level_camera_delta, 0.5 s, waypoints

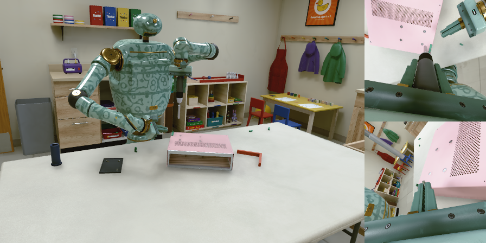R -70 448 1292, 71 33 63, 38 57 -73, 2. L -1 254 1347, 0 100 -1, -100 0 9, 33. Base. Camera 600, 1 30 95, 100 -4 0

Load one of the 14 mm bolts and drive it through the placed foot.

R543489532470486437502 L500499500500500500467 B500500500
